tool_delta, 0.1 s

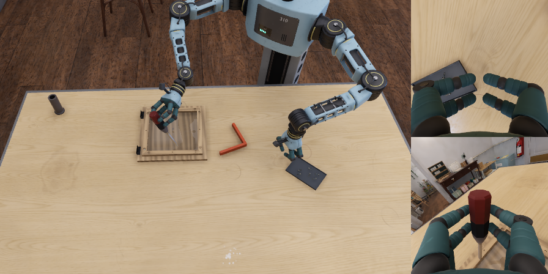R -177 1036 828, -46 29 -84, -75 38 54, 25, tips 18 -20 131, 19 21 130, -19 21 130, -19 -20 130. L 357 1176 769, -1 100 0, -40 0 91, 9, tips 19 13 109, 19 -13 109, -19 -13 109, -19 13 109. Base. Camera 1995, 1 81 59, 100 -1 0

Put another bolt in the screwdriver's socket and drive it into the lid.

R524506525501507478485t500524490i501461477m501461477r501537479 L480474509500499483501t500500500i500500500m500500500r500499500 B500500500
